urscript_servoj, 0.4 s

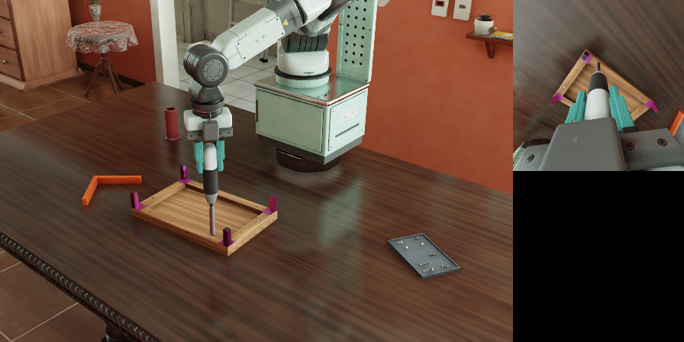R joints -51 59 -61 88 -125 -66 105, 525 117 216, 0 -1 -100, 80 -60 0, 33. Camera 1365 983 815, -67 -58 -46, -65 76 0
servoj([-0.8870, 1.0383, -1.0596, 1.5385, -2.1807, -1.1564, 1.8358])
rq_move(167)

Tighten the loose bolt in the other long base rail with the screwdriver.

servoj([-0.8907, 1.0314, -1.0606, 1.5609, -2.1805, -1.1487, 1.8218])
rq_move(255)
